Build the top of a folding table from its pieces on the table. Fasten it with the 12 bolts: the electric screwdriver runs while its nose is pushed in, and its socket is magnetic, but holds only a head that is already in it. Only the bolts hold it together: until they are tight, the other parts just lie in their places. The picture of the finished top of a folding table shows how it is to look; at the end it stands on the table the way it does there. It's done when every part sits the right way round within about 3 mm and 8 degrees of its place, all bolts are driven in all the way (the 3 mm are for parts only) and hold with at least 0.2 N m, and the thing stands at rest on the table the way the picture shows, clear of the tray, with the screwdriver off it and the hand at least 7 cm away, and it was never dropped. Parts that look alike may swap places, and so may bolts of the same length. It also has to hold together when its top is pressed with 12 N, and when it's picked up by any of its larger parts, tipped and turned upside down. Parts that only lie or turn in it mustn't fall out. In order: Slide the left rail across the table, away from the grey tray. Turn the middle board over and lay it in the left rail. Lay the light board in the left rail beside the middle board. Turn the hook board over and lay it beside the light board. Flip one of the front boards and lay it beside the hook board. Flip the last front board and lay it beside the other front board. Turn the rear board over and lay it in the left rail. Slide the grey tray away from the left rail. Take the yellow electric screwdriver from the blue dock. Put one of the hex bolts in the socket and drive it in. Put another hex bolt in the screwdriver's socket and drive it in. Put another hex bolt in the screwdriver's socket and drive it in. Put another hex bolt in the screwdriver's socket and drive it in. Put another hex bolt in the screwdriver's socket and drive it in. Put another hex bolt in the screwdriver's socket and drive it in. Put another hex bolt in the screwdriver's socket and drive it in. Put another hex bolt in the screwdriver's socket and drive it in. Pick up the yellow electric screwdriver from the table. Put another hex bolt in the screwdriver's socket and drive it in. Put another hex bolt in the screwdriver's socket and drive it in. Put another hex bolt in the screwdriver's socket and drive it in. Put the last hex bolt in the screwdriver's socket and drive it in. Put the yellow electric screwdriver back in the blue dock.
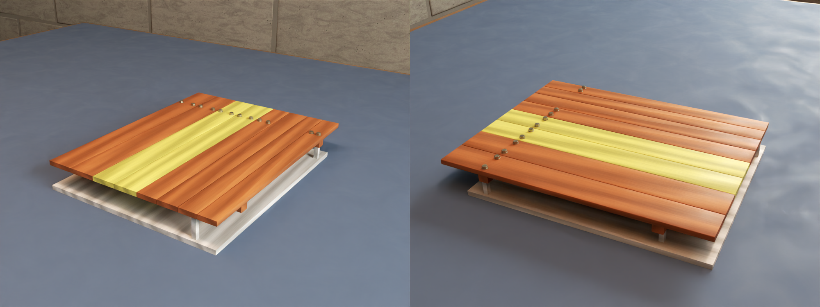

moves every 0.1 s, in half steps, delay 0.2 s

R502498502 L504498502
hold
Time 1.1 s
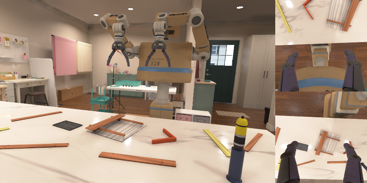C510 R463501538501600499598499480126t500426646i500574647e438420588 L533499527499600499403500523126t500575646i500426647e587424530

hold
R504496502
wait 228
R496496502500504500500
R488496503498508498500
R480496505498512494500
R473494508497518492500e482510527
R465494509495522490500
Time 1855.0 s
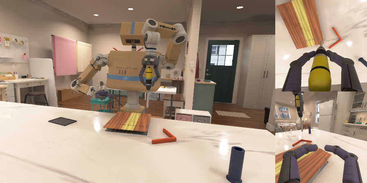C510 R455556505551503414414497449016t500483630i500516630e375550600 L511525471499600499594501467025t500521646i500479646e556454510

R519448513498490498500t500485501i500515500 L464506523500516500500
R523432514498486500500 L452506530500520500500e463488511
R527422514498484500500 L442508534500524500500e457484515
R527426514498484498500i500503500 L437510539500526500500
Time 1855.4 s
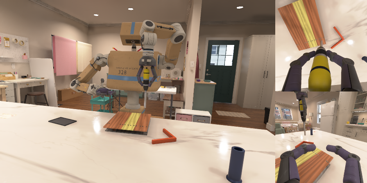C510 R457549507554502416416497446032t500475631i500523631e373549598 L506526474499600499592501461025t500521646i500479646e553453511

R521440512500488498500 L435510541500528500500
R515460509500492500500 L435510541500528500500
R509476507t500500499 L433512541500528502500
R504490506500496500500 L437512539500526502500
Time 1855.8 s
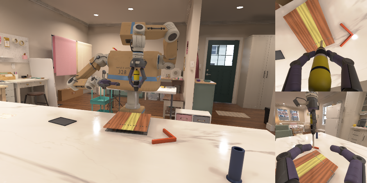C510 R462535510562501422422497438046t500468631i500531630e370544592 L493529482500600500583500444025t500521646i500479646e544451513

R504496502 L444510534500524502500
L456506527500520500500
L473504518500512500500
L487500511500508502500
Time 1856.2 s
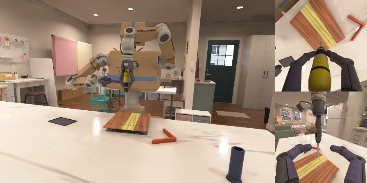C510 R463532510565501424424497435046t500468630i500531630e369542590 L478532490499600500570501429025t500521646i500479646e533453516

L496498504
hold
hold
hold
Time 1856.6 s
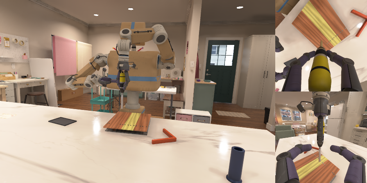C510 R463532510565501424424497435046t500468630i500531630e369542590 L474533493499600500565501424025t500521646i500479646e529454517

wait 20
R506496500
R513496491
R526498478
R539498465
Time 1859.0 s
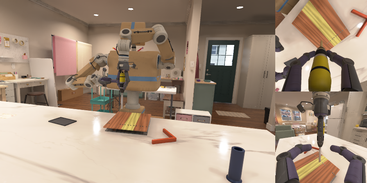C510 R464532510565501424424497435046t500468630i500531630e369542589 L474533493499600500566501424025t500521646i500479646e529454517

R545496459
R543496459
R537498463
R532498468
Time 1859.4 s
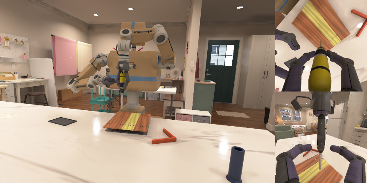C510 R472532502565501424424497435046t500468630i500531630e376546581 L474533492499600500566501424025t500521646i500479646e529454517

R526496474
R519496483
R513498489 Lt500476489
R510498493
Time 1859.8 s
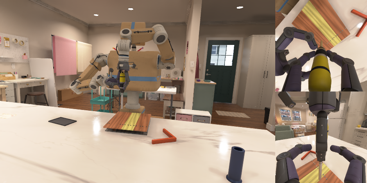C510 R477532495565501424424497435046t500468630i500531630e383548574 L474533493499600500566501424025t500521646i500479646e529454517

hold
R504496500
R504498500
R504498502
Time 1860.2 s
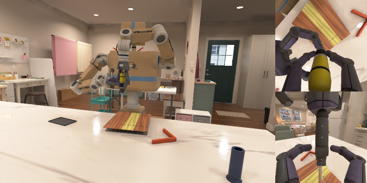C510 R479532493565501424424497435046t500468630i500531630e385548572 L474533493499600500565501424025t500521646i500479646e529454517

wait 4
Rt500503500i500495500
hold
Rt500507500i500495500
Ri500495500
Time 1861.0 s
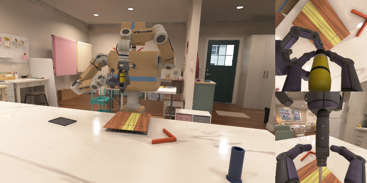C510 R479532493565501424424497435045t500469630i500530630e386548571 L474533493499600500566501424025t500521646i500479646e529454517

Ri500495500
Rt500503500i500495500
Ri500501500
Rt500502500i500501500
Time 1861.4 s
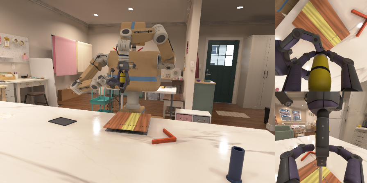C510 R479532493565501424424497435033t500475630i500524630e385548571 L474533493499600500566501424025t500521646i500479646e529454517

Rt500503500
Rt500503500
Rt500501500
Rt500503498i500491497
Rt500508495i500483492
Rt500512493i500477488
Ri500480489
Rt500513494i500479489
Lt500477490
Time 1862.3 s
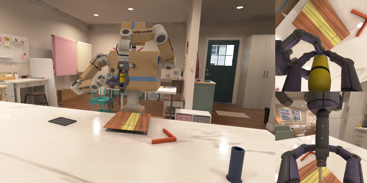C510 R479532493565501424424497435025t500480629i500521630e386548571 L474533493499600500565501424025t500520646i500479646e529454517

hold
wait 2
L502498502t500487495i500519493
Rt500513493 Lt500499500i500502500
Lt500502500i500498500
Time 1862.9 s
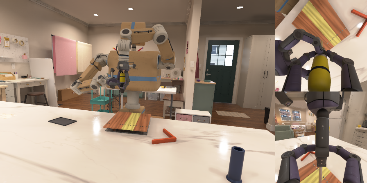C510 R479532493565501424424497435025t500480629i500522630e385548571 L474533493499600500565501424025t500520646i500479646e529454517

Lt500504500i500497500
Lt500509500i500492500
Lt500509500i500491500
Lt500506500i500494500
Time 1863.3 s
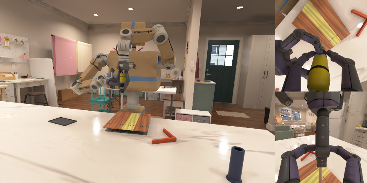C510 R479532493565501424424497435025t500480629i500522630e385548572 L474533492499600500565501424032t500524646i500476646e529454517

hold
hold
hold
hold
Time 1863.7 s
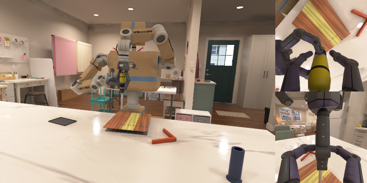C510 R479532493565501424424497435025t500480629i500522630e386548572 L474533492499600500566501424046t500531646i500469647e529454517

L502494504
L502488502
L502478502
L506468504
L511460509
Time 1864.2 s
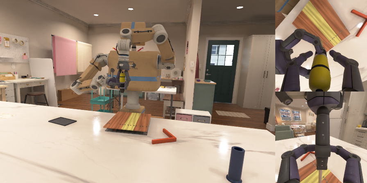C510 R479532493565501424424497435025t500480629i500522630e386548572 L474532493499600500566501424046t500531646i500469647e529454517

L519460517e515472515
L532468528
L545478537
Ri500479490 L555488544500498498500e560478496
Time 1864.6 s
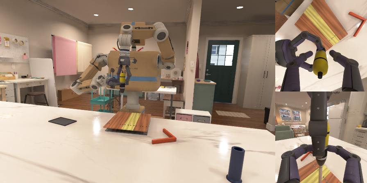C510 R479532493565501424424497435025t500480629i500522630e386548572 L476525494499600500566501425046t500531646i500469647e531449520

L565496543500494498500e566478499
L575500538502488500500
L580502528502480500500
L588504518502470498500
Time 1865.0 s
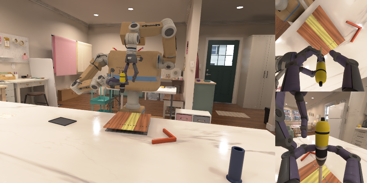C510 R479532493565501424424497435025t500480629i500522630e385548572 L484522501499600499566500425046t500531646i500469647e544444520

L591504509504464498500
L597506505504460498500e582506502
L594506503502460496500e578496518
L592506503502460496500
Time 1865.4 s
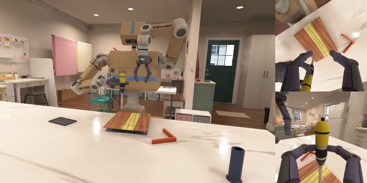C510 R479532493565501424424497435025t500480629i500522630e385548572 L505523506499600500580501441046t500531646i500469647e563444518

L582504502502464498500e567508517
L566504501502470498500
L544502503500480498500
L524500502500490498500
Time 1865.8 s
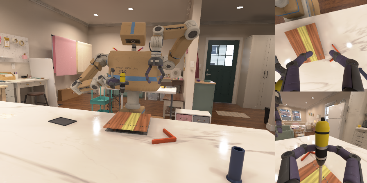C510 R480532493565501424424497435025t500480629i500522630e385548572 L524525505500600501594500466046t500531646i500469647e580445522

L510498501500494498500
L502496502
hold
hold
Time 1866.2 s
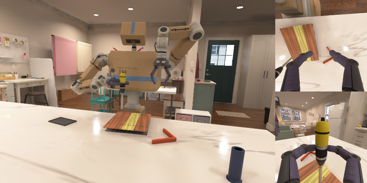C510 R480532493565501424424497435025t500480629i500522630e385548571 L531526505500600501597500475046t500531646i500469647e586446523

hold
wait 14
R496496502500502500500
R488498501498504500500
R474498502498508500500
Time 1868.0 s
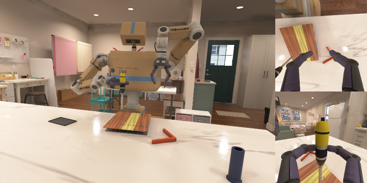C510 R480532493565501424424497435025t500480629i500522630e386548572 L531526505501600501597499476046t500531646i500469647e585446523

R456500501500512500500
R440504500500518500500
R428506499500522500500
R420504498500524500500
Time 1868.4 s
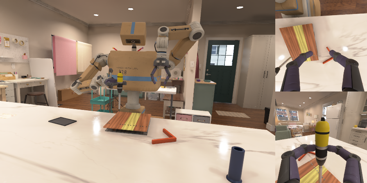C510 R474533493560501420420497440025t500480629i500522630e384549575 L531526505501600501597499476046t500531646i500469647e585446523

R418504498500526500500
R416504498500526500500e479496538
R416506498500526500500
R416506498498526500500
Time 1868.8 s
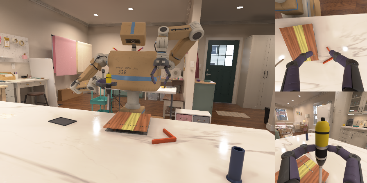C510 R457534492546501411411497454025t500480629i500522630e379550584 L531526505501600501597499476046t500531646i500469647e585446523

R416506498498526500500
R415504496500526500500
R417504496500526500500
R417504496500526500500e487494517
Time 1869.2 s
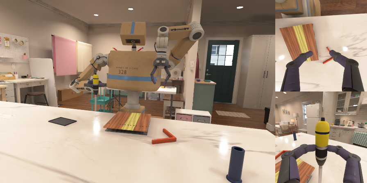C510 R438536490528500404404497472025t500480629i500522630e375549593 L531526505501600501597499476046t500531646i500469647e585446523

R415506496500526500500
R415506496500526500500
R415504496500526500500
R415502496500526500500
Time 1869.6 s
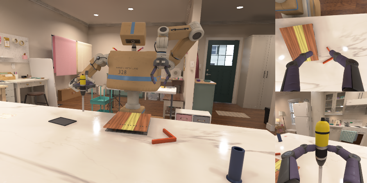C510 R420538489510500401401497490025t500480629i500522630e372547597 L531526505501600501597499476046t500531646i500469647e585446523

R415504496500526500500
R415506496500526500500
R417504496500526500500
R415504496500526500500e500498494
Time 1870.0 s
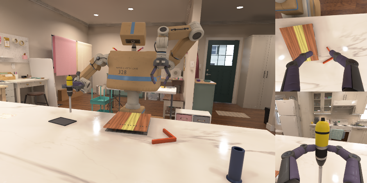C510 R401540487492501400400497508025t500480629i500522630e370546601 L531526505501600501597499476046t500531646i500469647e585446523

R417504496500526500500
R417504496500526500500
R417506496500526500500
R419504496500526500500e503500484
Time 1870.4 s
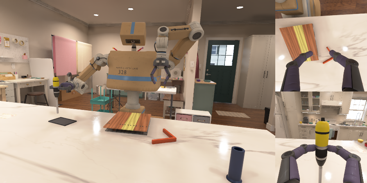C510 R382541485473500404404497527025t500480629i500522630e370546601 L531526505501600501597499476046t500531646i500469647e585446523

R430502497500524500500
R442500498500520500500
R460500499500514500500
R476500500500508500500
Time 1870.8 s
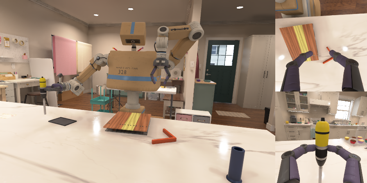C510 R364543484456500410410497544025t500480629i500522630e370546598 L531526505501600501597499476046t500531646i500469647e585446523

R490498501
hold
hold
R502494502
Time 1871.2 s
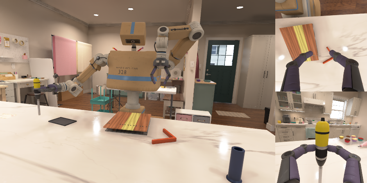C510 R358544483450500413413497550025t500480629i500522630e371546597 L531526505501600501597499476046t500531646i500469647e585446523

hold
hold
R502488502e518510501 L502490502e499510484
R502472502e543516507 L502474502e500514468
R502456502e561510507 L502460502e499502464
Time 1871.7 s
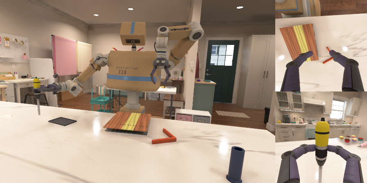C510 R358544483450500413413497550025t500480629i500522630e371546597 L531525505501600501597499476046t500531646i500469647e585446523

R502446502e566498503 L502450504e496476478
R502446504e566490499 L502448504e495458492
R502452504e566486495 L502454504e496454496
R502464502e566490491 L502464502e496464496
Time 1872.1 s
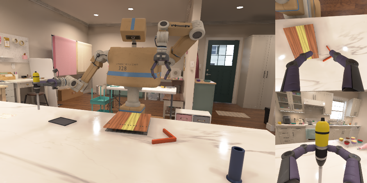C510 R358535483450501413413497550025t500480629i500522630e382548599 L531516505501600501597500476046t500531646i500469647e586446518

R500480502e561502487
hold
hold
hold
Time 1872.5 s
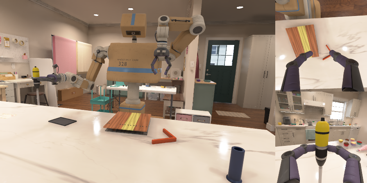C510 R357529483450501413413497550025t500480629i500521630e395547598 L531511505501600501597499476046t500531646i500469647e586438518

hold
hold
L500496502
R502496502
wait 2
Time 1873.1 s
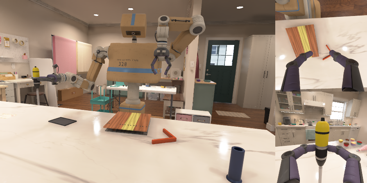C510 R358529483450500413413497550025t500480629i500521630e396547598 L531511505501600501597499476046t500531646i500469647e586438518

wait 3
B500503503
B501514512
B503529525
B504541537
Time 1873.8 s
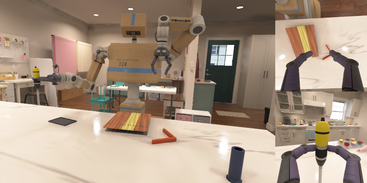C510 R358529483451501413413497549025t500480629i500521630e397547598 L531511505501600501597499476046t500531646i500469647e586438518

R512492497500502502500 B504551545
L504498504 B504556549
B504554548
B504547542
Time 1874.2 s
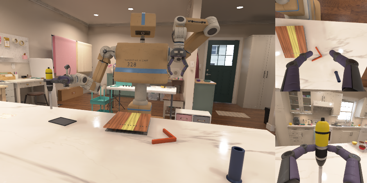C510 R391529462461500408408497539025t500480629i500521630e413547583 L561511504501600501599499488046t500531646i500469647e610439523

B503535531
B502519517
B502510510
B505516515
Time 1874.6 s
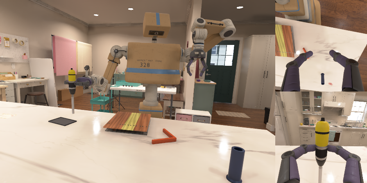C510 R424529446471500404404496529025t500480629i500521630e434547567 L588511507500600501600500499046t500532646i500469647e636438532

B510529527
B514542539
B516550546
B517552548
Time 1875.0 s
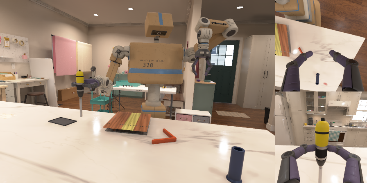C510 R434530440475500403403498524025t500480629i500522630e443547560 L595510508502600501600498503046t500531646i500469647e646438535

B516549545
B513541539
B510530529
B505515514
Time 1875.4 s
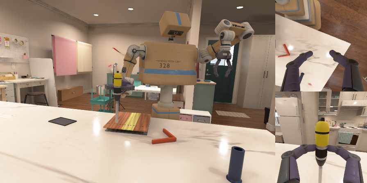C510 R484529420490500400401497510025t500480629i500521630e468547542 L633511512500600501598500519046t500531646i500469647e674438545

B505510509
B511517517
R504496500 B518529530
B524539540
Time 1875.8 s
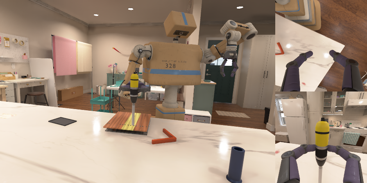C510 R498529415495500400400497505025t500480629i500522630e480547535 L642510514501600501597499524046t500531646i500469647e684438550

B528545546
B528547548
B527545545
B522537537
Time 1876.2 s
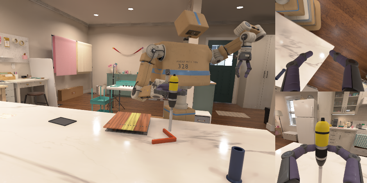C510 R540529402508500400400497492025t500480629i500521630e503548520 L670511518500600502594500535046t500531646i500469647e705439559

B515525526
B507511512
hold
hold
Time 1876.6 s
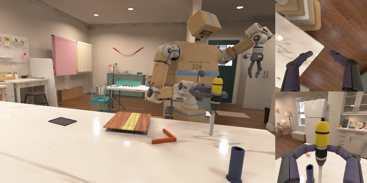C510 R572529396517500401402496483025t500480629i500521630e526548509 L691511524499600501590500544046t500532646i500469647e722438569

hold
hold
hold
hold
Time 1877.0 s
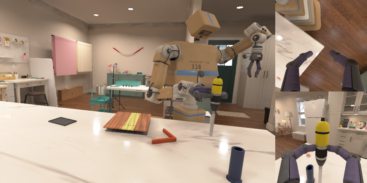C510 R570529396517500401402497483025t500480629i500521630e527547508 L689510524500600501590499544046t500531646i500469647e723438569

hold
hold
hold
hold
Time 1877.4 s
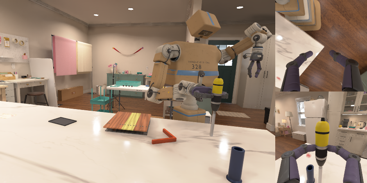C510 R571529396517500401402497483025t500480629i500521630e527547508 L690511524500600501590499544046t500531646i500469647e723438569

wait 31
R504496498
R511496491
R525494480
R538494469498500500500
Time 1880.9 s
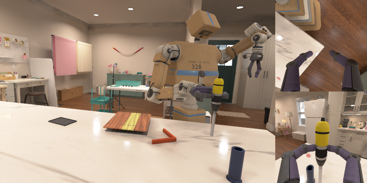C510 R571529395517500401402497483025t500480629i500521630e527547508 L690511524500600501590499544046t500531646i500469647e723438569

R545496461
R549498456498500498500
R545500461
R536508469
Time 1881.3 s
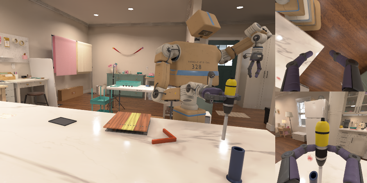C510 R580529387517499401402497483025t500480629i500521630e535546502 L690511523500600501590499544046t500531646i500469647e723438569

R521520482
R510532493498500500500
R502546500
R500560502
